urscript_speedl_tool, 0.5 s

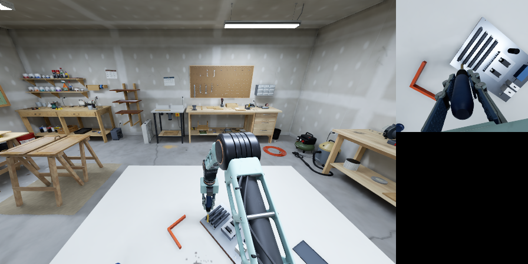R 61 684 555, 0 100 1, 100 0 0, 29. Base. Camera 851, 0 37 93, 100 0 0

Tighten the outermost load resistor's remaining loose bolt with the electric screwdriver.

speedl(in_tool([0.000, 0.009, 0.003, 0.00, 0.00, 0.00]), a=5)
rq_move(227)
set_base([0.000, 0.000, 0.000])
